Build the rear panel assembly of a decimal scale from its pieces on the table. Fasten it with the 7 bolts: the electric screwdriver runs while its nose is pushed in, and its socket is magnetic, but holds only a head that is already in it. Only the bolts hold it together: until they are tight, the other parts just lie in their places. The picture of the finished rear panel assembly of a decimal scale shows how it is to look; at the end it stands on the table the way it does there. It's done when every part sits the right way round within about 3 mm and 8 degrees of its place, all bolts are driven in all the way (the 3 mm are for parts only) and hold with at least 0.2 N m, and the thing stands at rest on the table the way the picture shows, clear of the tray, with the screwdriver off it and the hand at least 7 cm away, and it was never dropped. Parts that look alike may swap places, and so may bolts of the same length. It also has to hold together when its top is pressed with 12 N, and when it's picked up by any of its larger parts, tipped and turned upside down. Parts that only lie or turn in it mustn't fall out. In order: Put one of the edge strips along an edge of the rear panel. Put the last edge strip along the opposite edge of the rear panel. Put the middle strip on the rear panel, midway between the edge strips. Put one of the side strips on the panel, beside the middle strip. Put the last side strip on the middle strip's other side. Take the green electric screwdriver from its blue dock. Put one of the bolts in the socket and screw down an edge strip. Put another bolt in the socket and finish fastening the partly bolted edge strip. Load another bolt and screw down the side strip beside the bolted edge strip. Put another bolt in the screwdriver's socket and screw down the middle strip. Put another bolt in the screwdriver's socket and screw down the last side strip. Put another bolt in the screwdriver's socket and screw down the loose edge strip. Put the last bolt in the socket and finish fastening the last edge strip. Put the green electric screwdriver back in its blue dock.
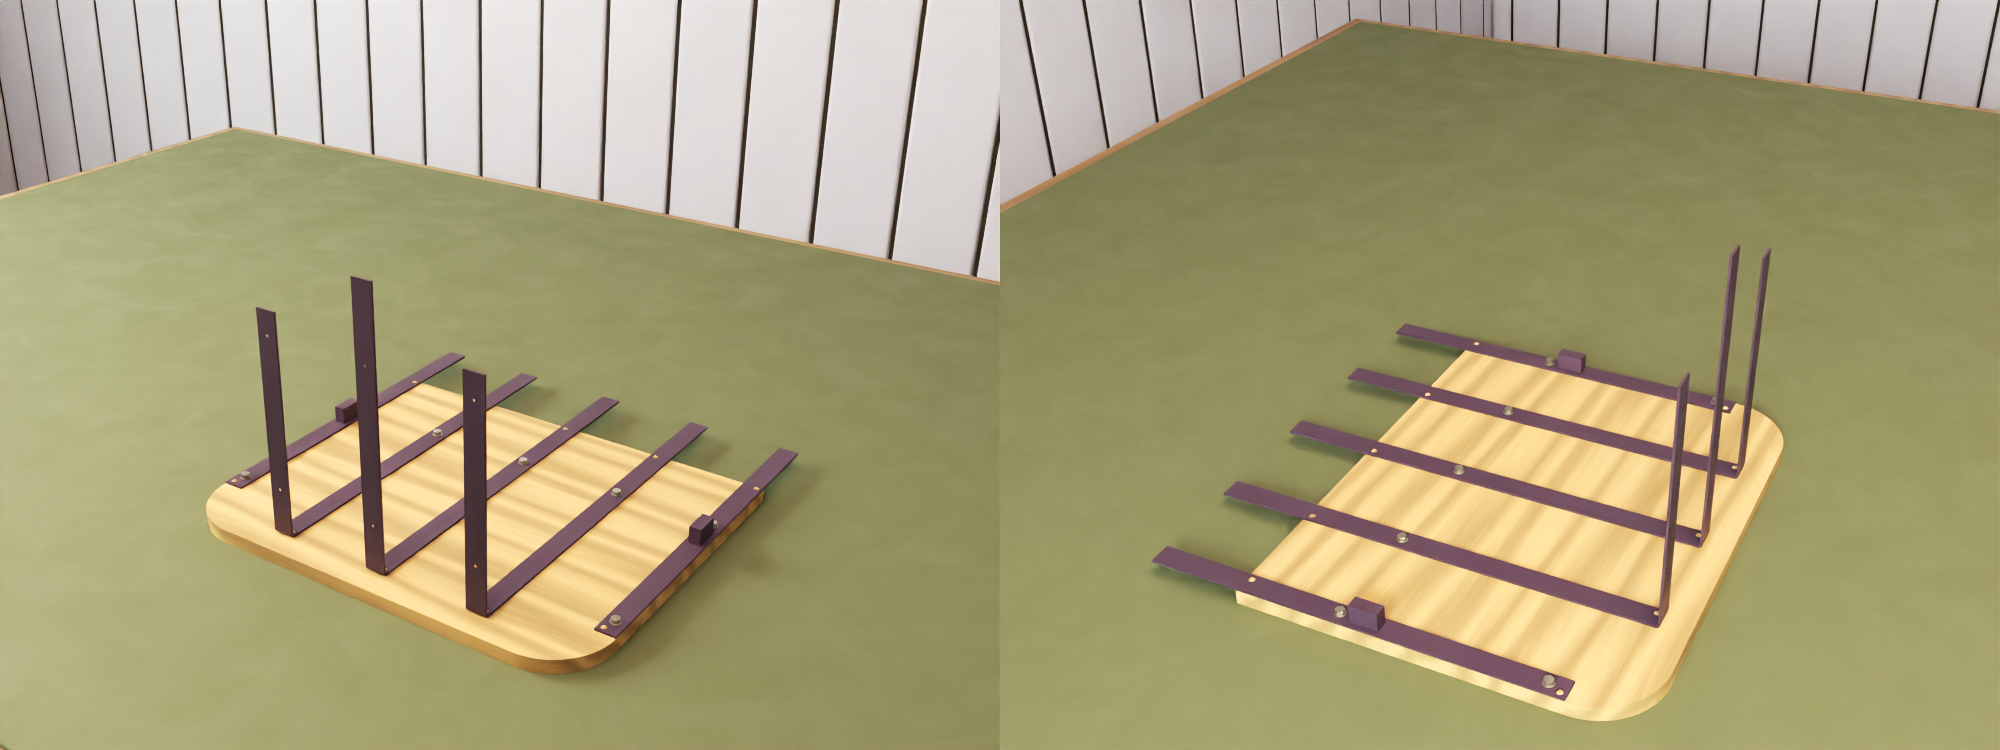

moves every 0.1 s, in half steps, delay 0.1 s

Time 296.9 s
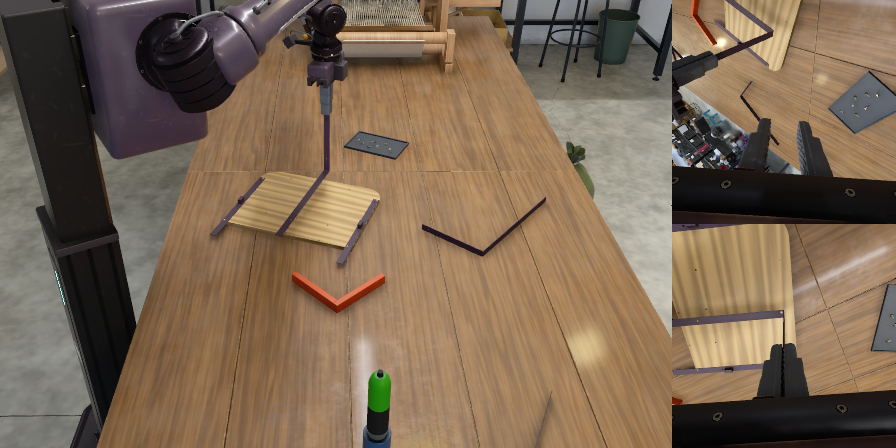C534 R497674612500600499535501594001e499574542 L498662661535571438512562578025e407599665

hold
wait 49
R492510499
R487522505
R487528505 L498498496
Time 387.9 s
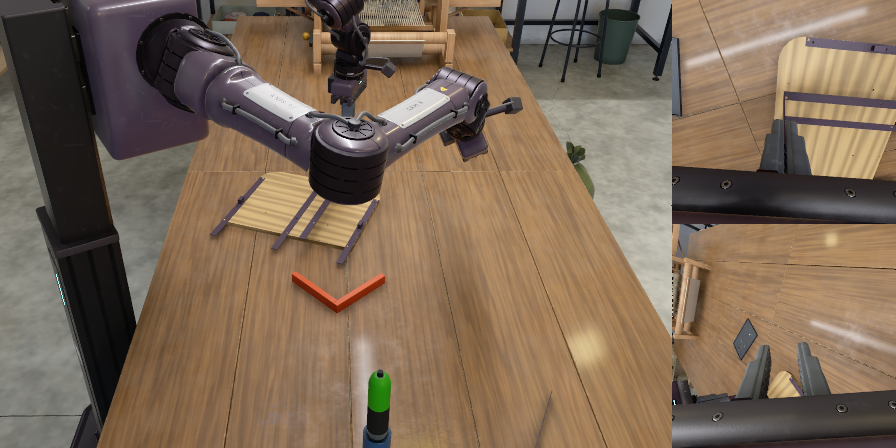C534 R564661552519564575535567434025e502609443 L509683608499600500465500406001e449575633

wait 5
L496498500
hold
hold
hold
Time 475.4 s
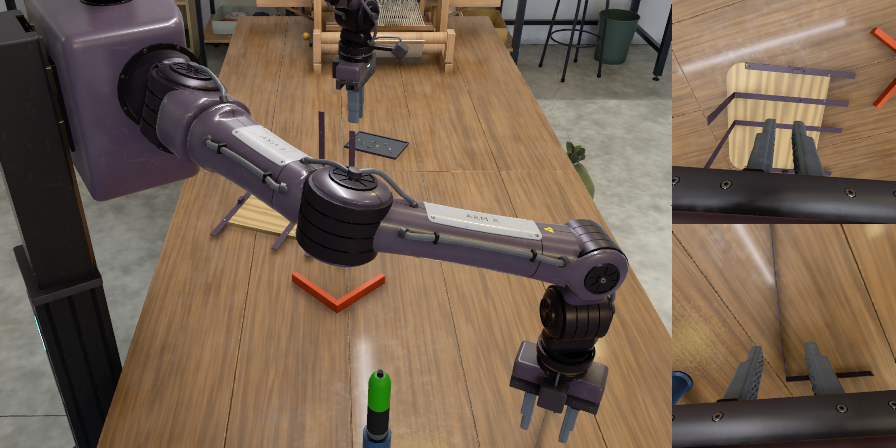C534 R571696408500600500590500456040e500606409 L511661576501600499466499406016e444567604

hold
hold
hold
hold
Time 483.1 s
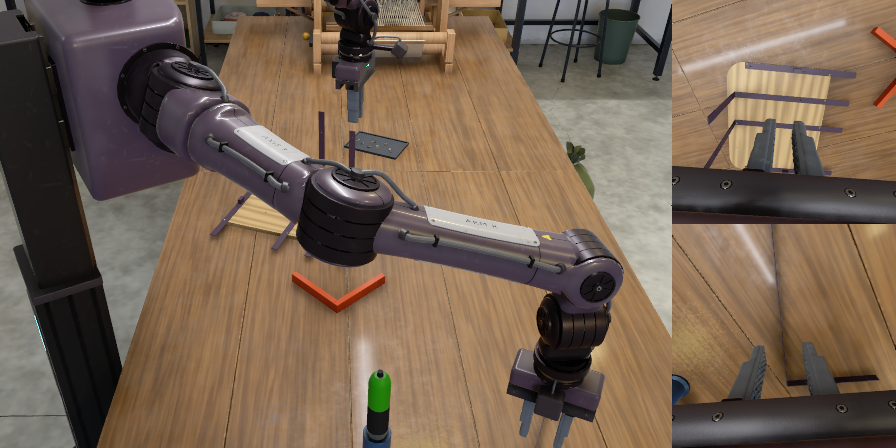C534 R571702407499600500590501456029e501608410 L511661576501600499466499406016e444567604

R489562493
R488560497500500498497
R490554497
R492546497
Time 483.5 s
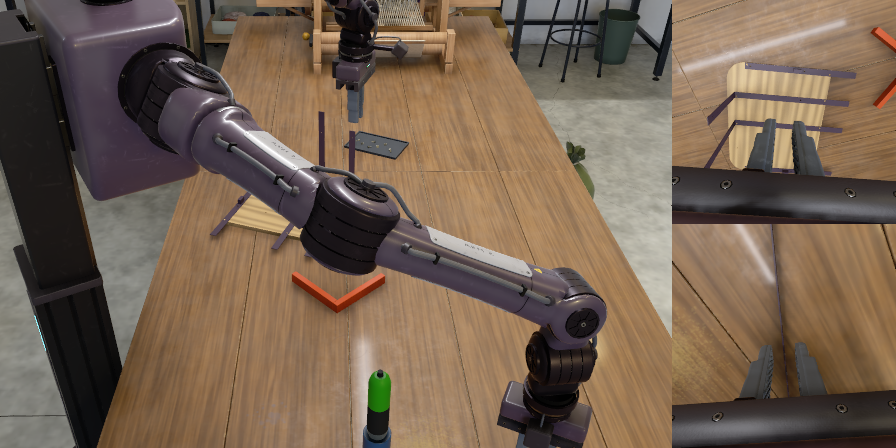C534 R569716406499600500590501456021e502613412 L511661576501600499466499406016e444567604

R496536500
R498526500
R496516502
R496506502500498500503
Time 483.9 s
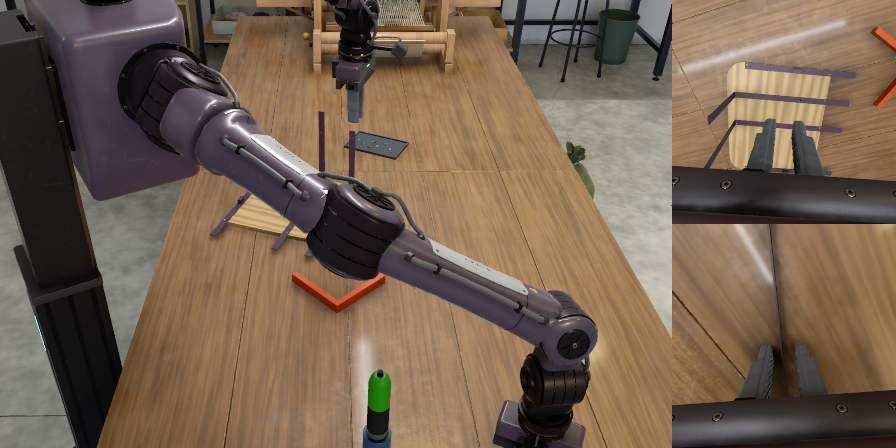C534 R569723406500600501590501456021e504617415 L511661576501600499466499406016e444567604

hold
R496496502498500500479
R496496502
hold
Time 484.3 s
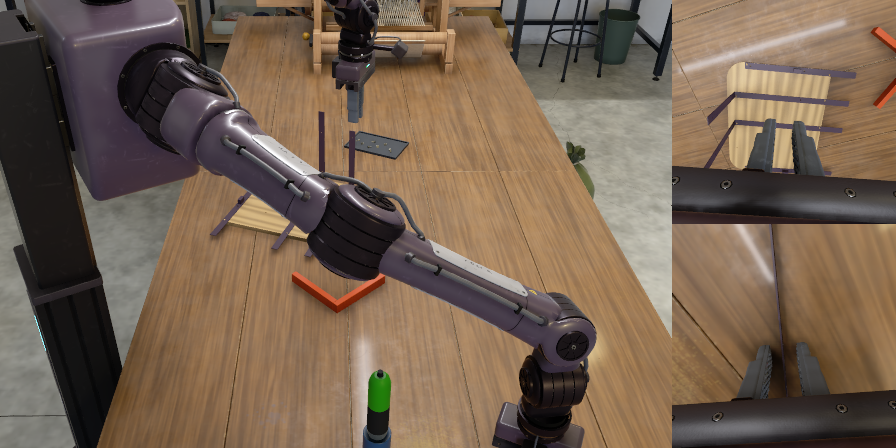C534 R569723405499600500590501457024e504617415 L511661576501600499466499406016e444567604

hold
hold
hold
hold
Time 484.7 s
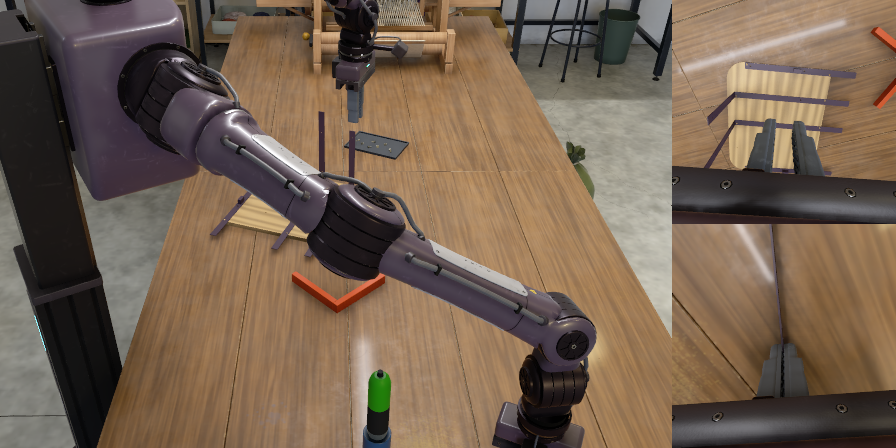C534 R569723405499600500590500457001e504617415 L511661576501600499466499406016e444567604

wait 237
R496486502
R498462502
R497438510504506500500
R495422528506516501500
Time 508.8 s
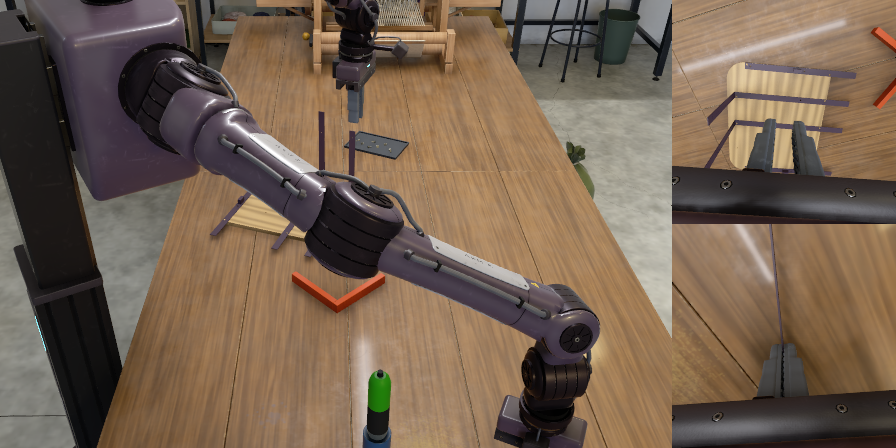C534 R569716406499600501589501455001e502613412 L511661576501600499466499406016e444567604

R496418548510528503500
R496420568516540504500
R496426586519550506500
R493432594521556510500
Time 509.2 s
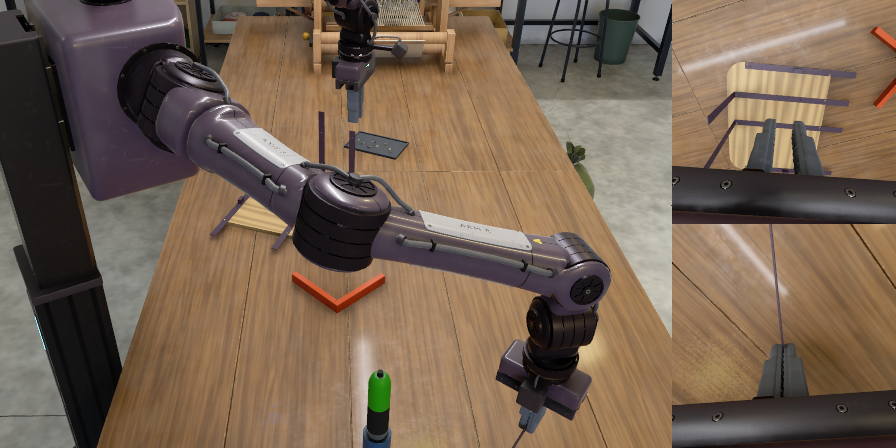C534 R569699420498599512572509432001e499607408 L511661576501600499466499406016e444567604

R490446600520558514500
R484464603522560519500
R478478606522562523500
R472486605519562528500
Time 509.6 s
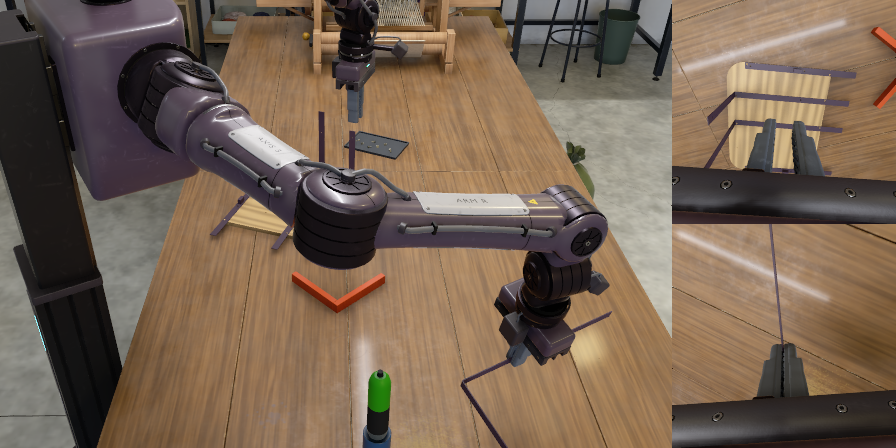C534 R566690442494595529532530410001e499607408 L511661576501600499466499406016e444567604

R468492603518560532500
R466496603518558536500
R462494600516556538500
R457490594513552542500
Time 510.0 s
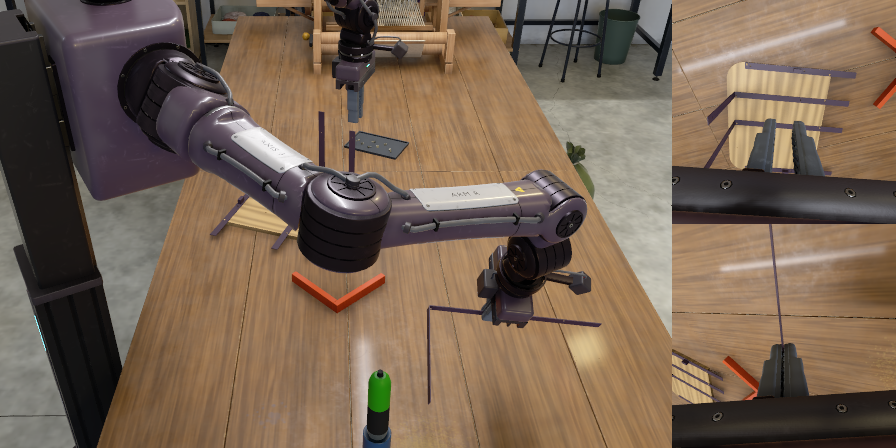C534 R559690465485588545481542412001e500610410 L511661576501600499466499406016e444567604

R453486591511550546500e513510514
R449486591508550549500
R446482586506548553500
R442480580504542555500
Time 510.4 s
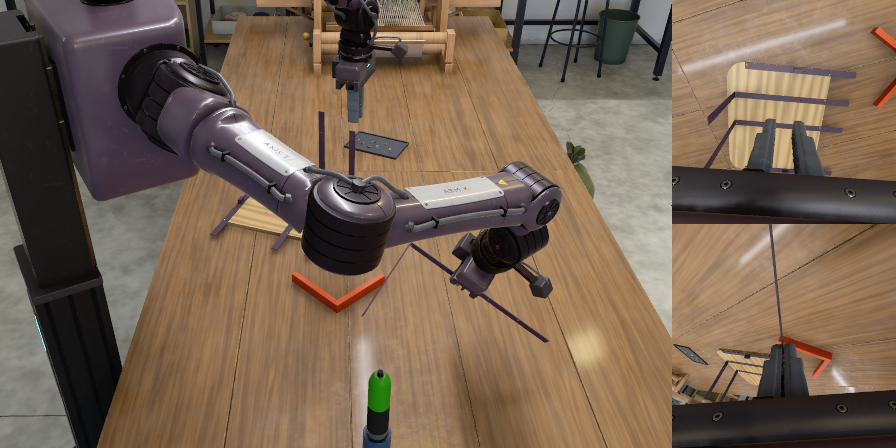C534 R548687484474577558436531430001e502612411 L511661576501600499466499406016e444567604

R441476576500540556500
R439474573497538558500
R437472571495534560500 L496488498500502498505
R434470565493530562500 L495466493498506498500
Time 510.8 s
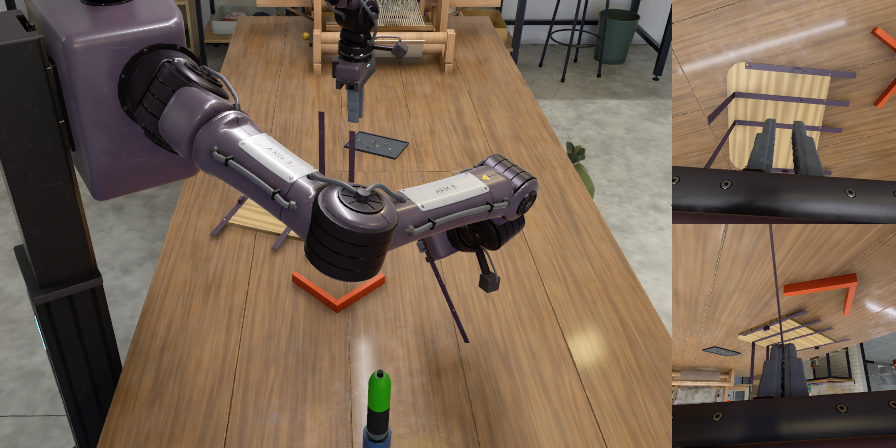C534 R536682501460563566412495452001e503616413 L511660576502600499465499406016e444566604

R433470561489528563500 L495442489496510496500
R431470556486526565500 L494424483497514494500
R434472551482522564500 L492412479497516494509
R432478545480518564500 L491404477495518493500
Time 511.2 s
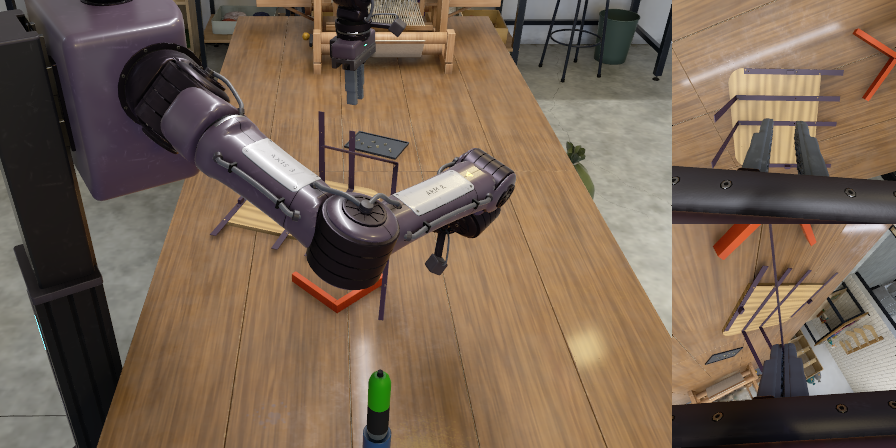C534 R521676513446548569419448473001e503622416 L511644572505600496456499410025e438559603

R431488540478514564500 L488414464495520491500
R433502537477512562500 L483442442497520492500
R436516531475508558500 L480474427497520492500
R443530524476504552500 L480506427497518494500
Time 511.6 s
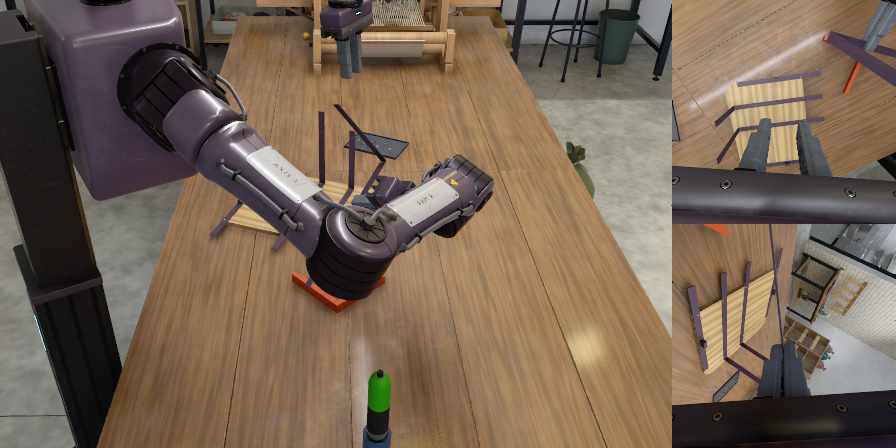C534 R507676521433532568451413492001e503630421 L508631561511599492443500418025e434554602

R450538518479502546500e508530537 L483528440496512496504
R456536517481500538500e510518531 L489538458496508496500
R464530514484500530500 L495540475498506496500
R471522511487500525500 L497536488498504498497e514514498
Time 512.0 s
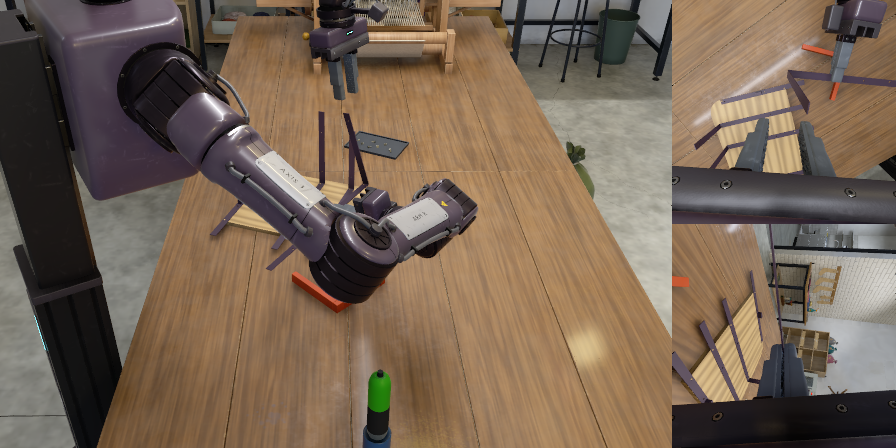C534 R498684525426520564479402506001e504636427 L506639551513599490437500423029e437557602

R477514505490500517500 L499526494
R488506503 L498512500
hold
hold
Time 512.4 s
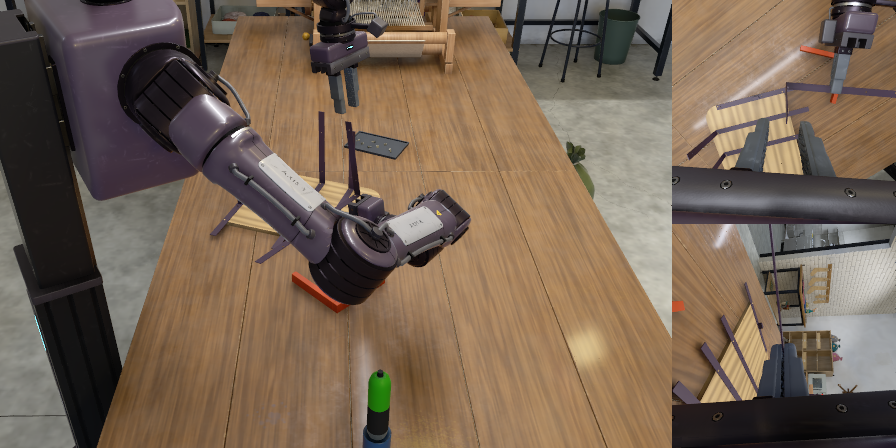C534 R496686526425517563487401511001e504638429 L506643550513598489436500423026e438558602

hold
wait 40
L496498500500500500503
L498510498
L499526492500498500495
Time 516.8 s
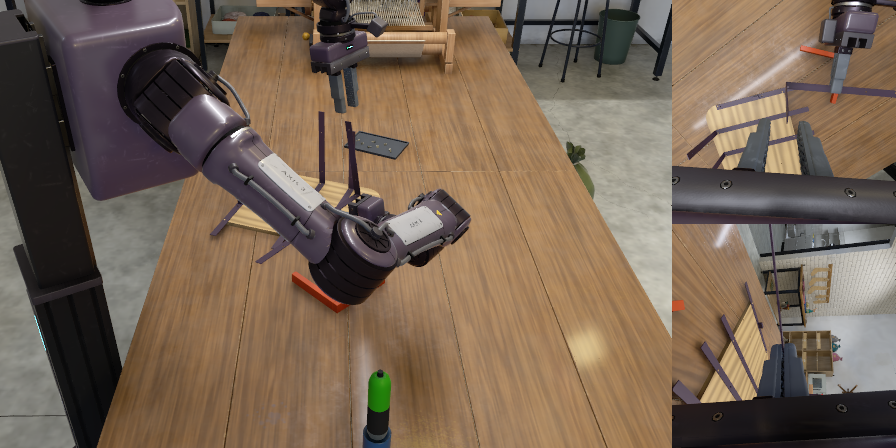C534 R496686526425517563487401511001e504638429 L506643550513598489436500423026e439558602

L501536490
L503540492500500498489
L502540496
L500536498500500500494
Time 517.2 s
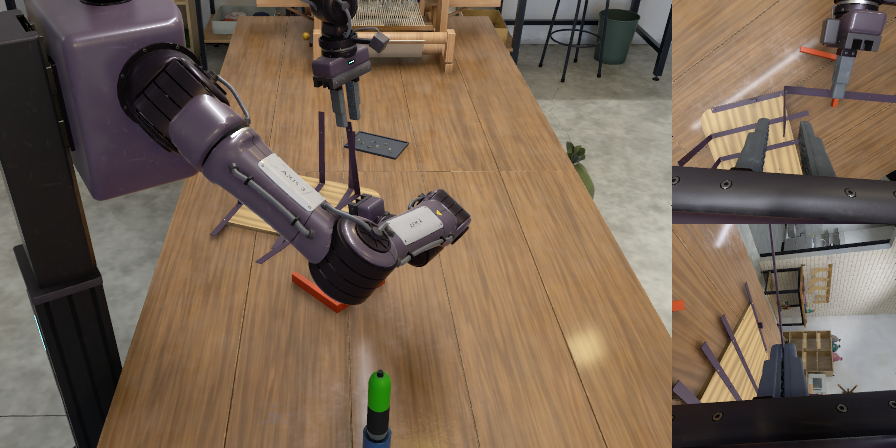C534 R496686526425517563487401511001e504638429 L507651548514598489437500423018e443562602

L500528498
L498522496
L498514498
hold
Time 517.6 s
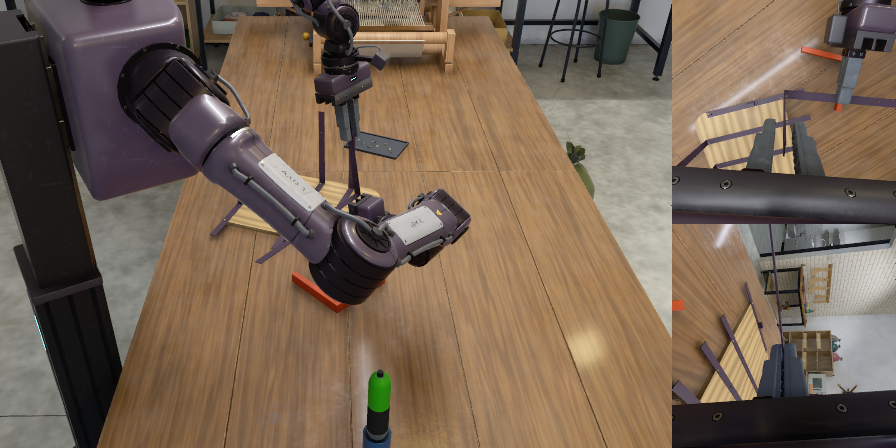C534 R496686526425517563487401511001e504638429 L508657547513599489437500423016e445565601

hold
L496498500500500500484
hold
hold
hold
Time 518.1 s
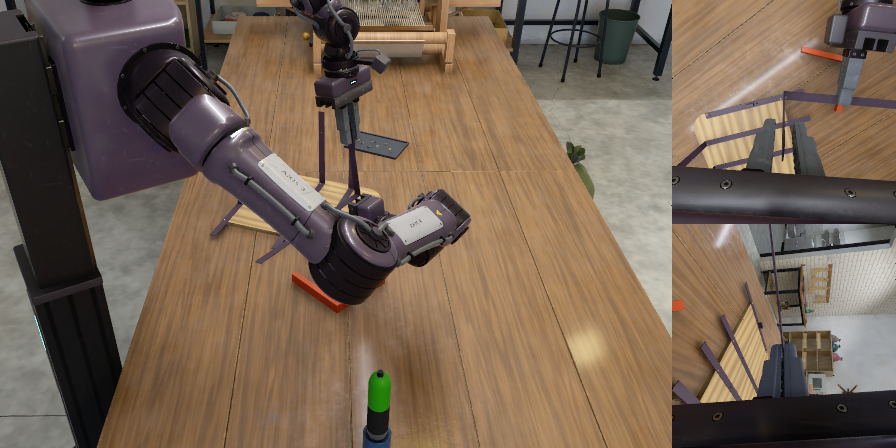C534 R496686526425517563487401511001e504638429 L508658547513599489437500423016e445565601

hold
hold
L496500502
hold
hold
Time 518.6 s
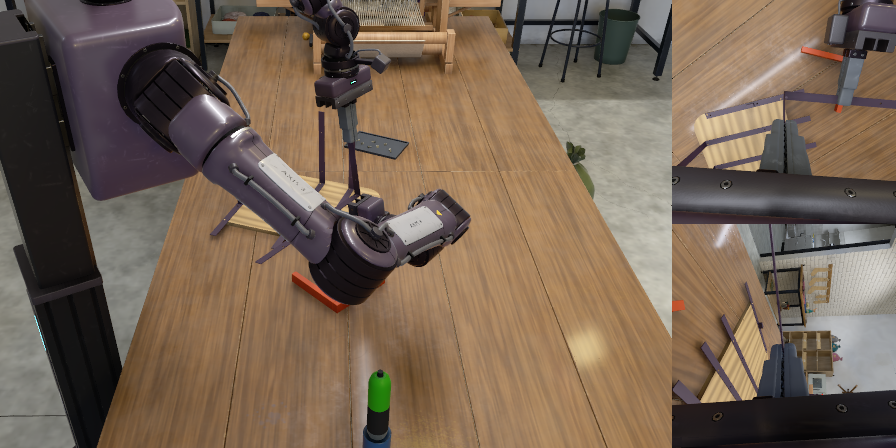C534 R496686526425517563486401511001e504638429 L508658547513598489437500423001e445565601

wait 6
R496498502500500500515
hold
hold
R498498500
L498498500
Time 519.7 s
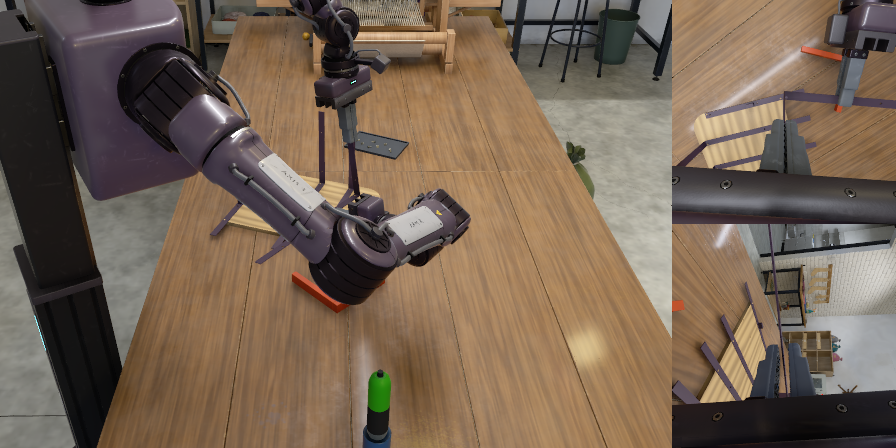C534 R496686526425517563487401511016e504638429 L508658547513599489437500423001e445565601

hold
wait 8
R498498500500500500503
R509496491e510486503
R520494482500500500506
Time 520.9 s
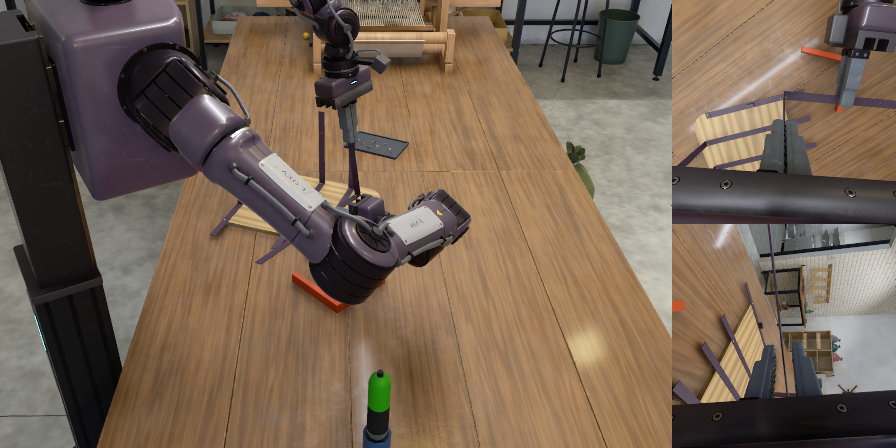C534 R496686525424517563487401510016e505637429 L508658547513599489437500423001e445565601

R529492475e518472502
R532490471500500500503
R532488471e519468506
R523490476
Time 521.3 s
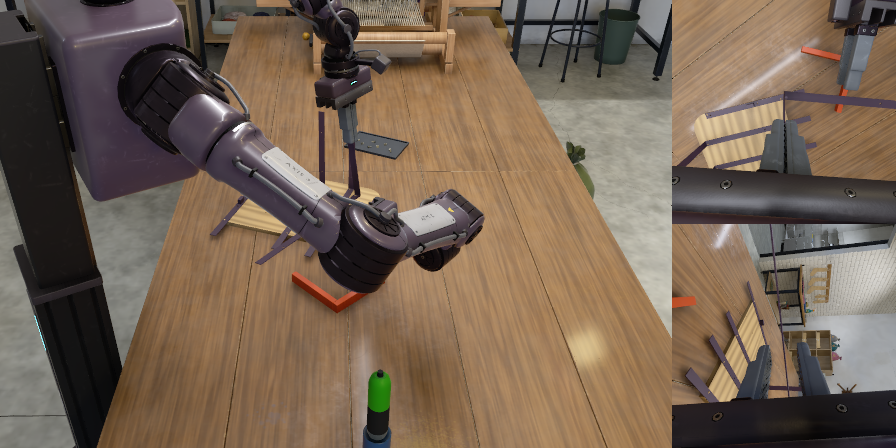C534 R503684520425517564487401510025e508630429 L508658547513599489437500423001e445565601

R512494487
hold
hold
hold
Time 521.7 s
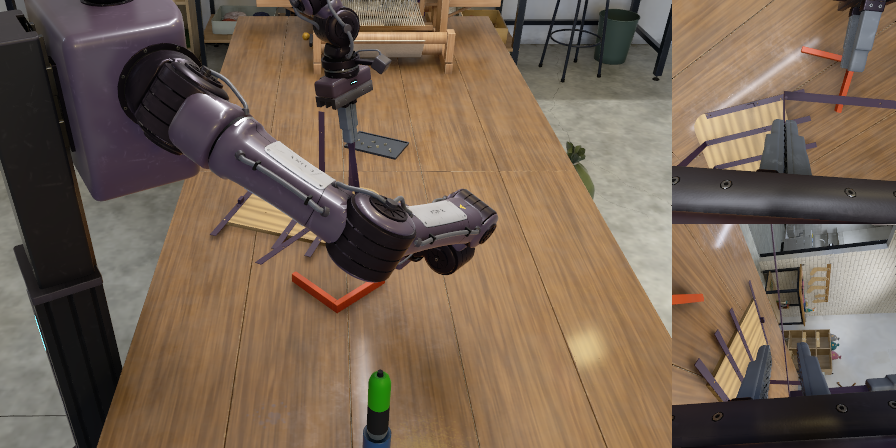C534 R506684517425517563487401510025e509629429 L508658547513599489437500423001e445565601

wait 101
L493500509500498500500
L484508530500496500500
L473514555502494502500
L463518574502490504500
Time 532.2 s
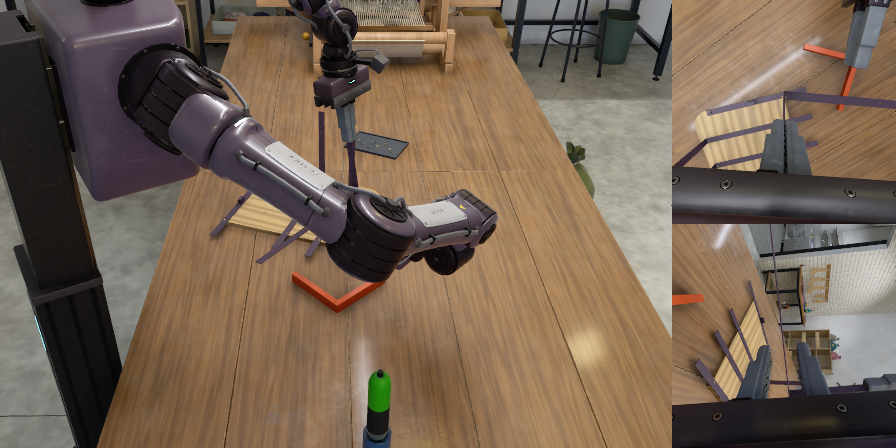C534 R506684517425517563487401510025e509629429 L506659552513599490438500421001e442566605

L458520588501488506500e461504544
L453524595503488506500
L452524599503488506500
L450526601503488506500
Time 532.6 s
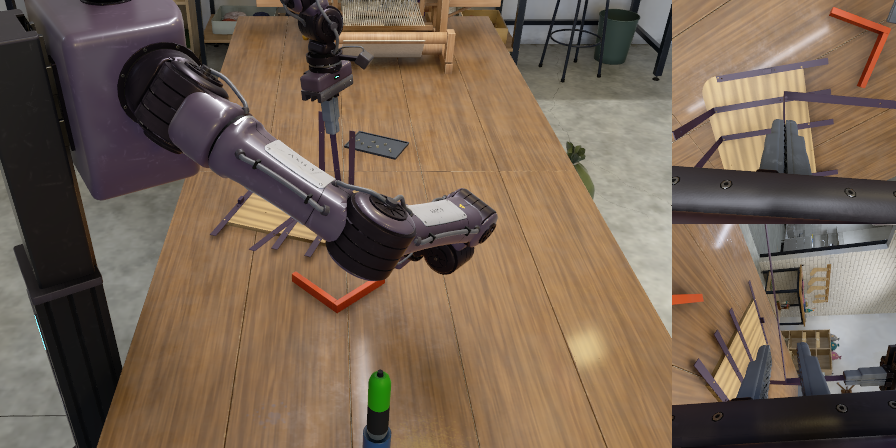C534 R506684517425517563487401510025e509629429 L497664571510599493445500416001e431567616

L450526601503486506500
L450526601503486506500
L452526599503488506500
L453524595503488506500e454536535
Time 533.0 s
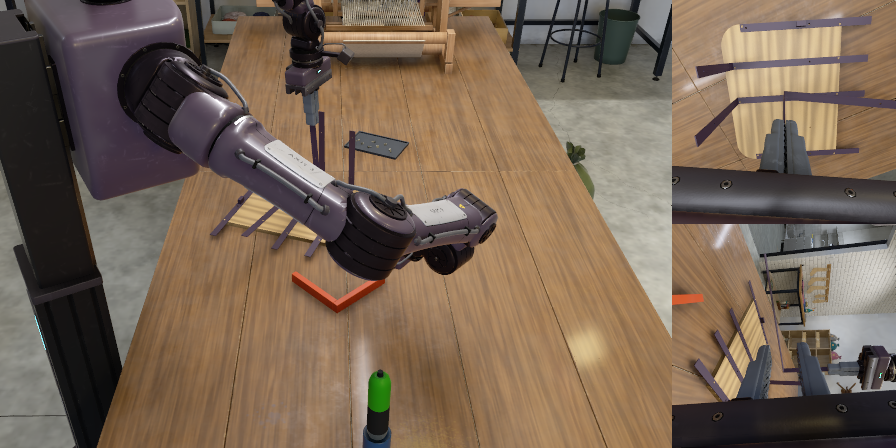C534 R506684517425517563487401510025e509629429 L487670594505600496454499411001e419571624

L455522591503488506500e454546535
L458522584504488504500
L463520574504490504500
L469520561504492504500
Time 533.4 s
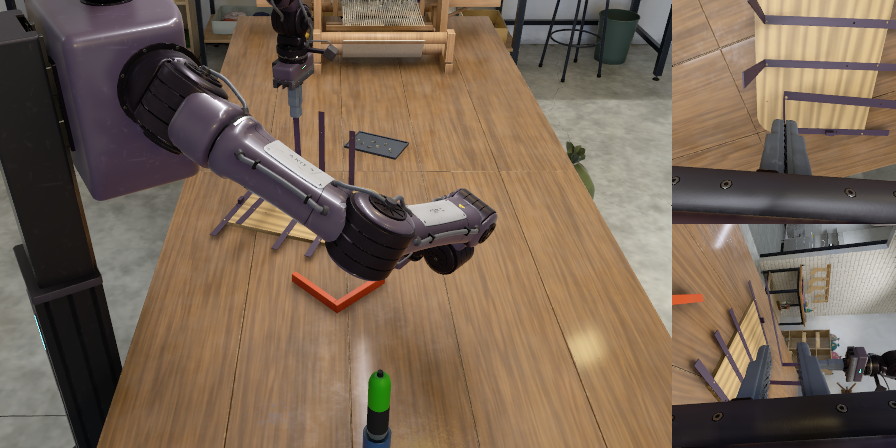C534 R506684517425517563487401511025e509629429 L477676613502600499462499407001e409578630

L477522542502494502500
L488528521
L495528505
L498514500
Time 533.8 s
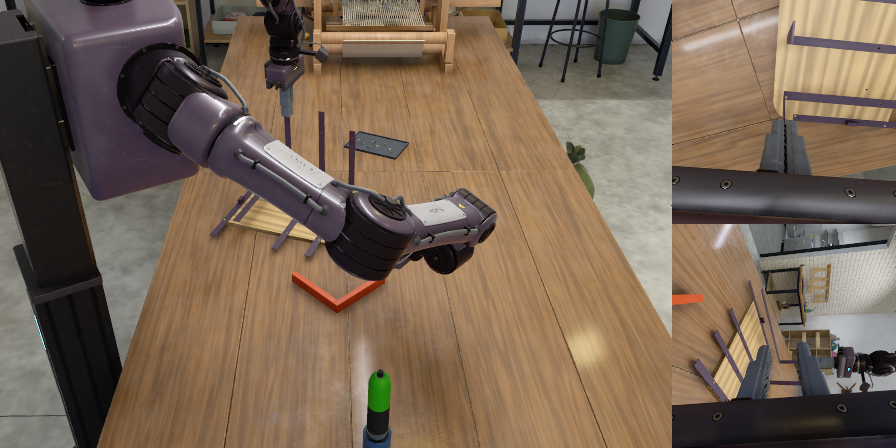C534 R506684517425517563487401511025e509629429 L474682621500600500465500406001e407581632

hold
hold
hold
hold
hold
